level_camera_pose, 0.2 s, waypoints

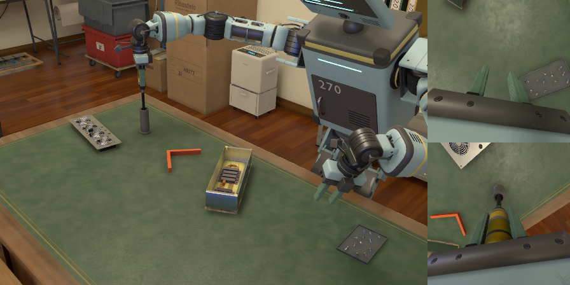R -274 689 1754, 0 100 0, -26 0 97, 33. L 326 755 1065, -31 92 22, 95 29 12, 36. Base. Camera 918, 1 48 88, 100 -2 0
R431672689500600500474500597033 L581689516469592522595529512036 B500500500

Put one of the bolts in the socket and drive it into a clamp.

R432666689500600500474500597000 L581689516468592523595530512036
